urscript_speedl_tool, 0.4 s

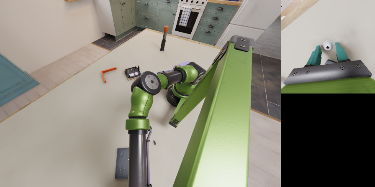R -4 509 -114, 0 100 0, -80 0 -60, 45. Camera 1297, 0 81 59, 100 0 0

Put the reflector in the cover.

speedl(in_tool([-0.002, 0.001, 0.024, 0.00, 0.00, 0.00]), a=5)
rq_move(132)
